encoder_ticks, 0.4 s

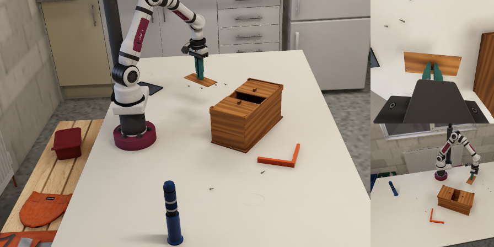R joints -47 25 107 -14 55 -14, 263 281 140, 0 1 -100, 71 -70 -1, 7. Camera 363 -1603 975, -8 87 -49, 100 5 -8
1518,2336,3264,1886,2679,1890,7

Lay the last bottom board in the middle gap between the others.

1672,2281,3222,1840,2799,1671,0
